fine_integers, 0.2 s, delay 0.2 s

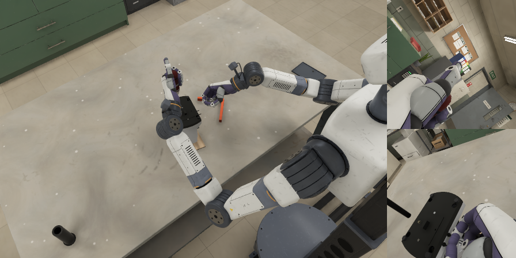R 560 163 219, -21 85 -49, 96 8 -28, 0, tips 18 41 106, 19 52 107, 6 44 68, -10 42 60, -22 40 55. L 608 210 418, 16 -97 18, -97 -19 -13, 0, tips 68 -94 79, 22 -39 77, 5 -36 73, -11 -34 69, -29 -44 74. Base. Camera -69 624 1165, 49 -31 -81, -59 -80 -6
56029,16325,21860,-15752,-14530,-6043,0,1821,4120,10573,1913,5234,10706,645,4421,6786,-1012,4161,6001,-2177,3985,5487,60758,21037,41808,11382,-10948,15193,0,6787,-9396,7878,2167,-3885,7711,517,-3616,7304,-1083,-3380,6915,-2876,-4445,7388,0,0,0

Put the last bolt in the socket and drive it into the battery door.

55947,15780,21699,-15686,-15160,-5885,27,1921,5220,9873,2113,4234,10106,636,4436,6730,-1012,4161,6101,-2152,3983,5503,60485,20317,42536,11134,-11192,14813,0,6398,-9588,7960,2169,-3842,7280,520,-3768,6745,-1096,-3543,6482,-2883,-4438,7229,0,-10,1
